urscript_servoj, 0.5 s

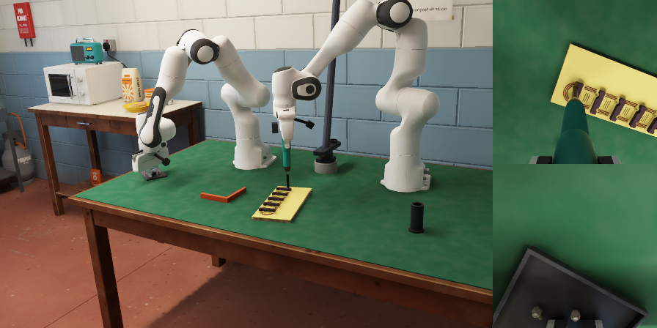R joints -9 30 -29 140 50 19 8, 371 -686 16, 0 0 -100, 100 -1 0, 10. L joints 23 -6 34 145 5 40 -3, 307 -20 206, 0 0 -100, 83 55 0, 34. Camera 1935 900 729, -79 -54 -30, -54 84 -7
servoj([-0.1570, 0.5317, -0.5049, 2.4474, 0.8645, 0.3325, 0.1412]) # right
rq_move(222) # right
servoj([0.4002, -0.0993, 0.6007, 2.5300, 0.0838, 0.6961, -0.0526]) # left
rq_move(146) # left

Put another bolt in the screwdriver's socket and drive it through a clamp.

servoj([-0.1541, 0.5289, -0.5084, 2.4489, 0.8612, 0.3339, 0.1438]) # right
rq_move(254) # right
servoj([0.4003, -0.1005, 0.6009, 2.5313, 0.0832, 0.6937, -0.0517]) # left
rq_move(252) # left
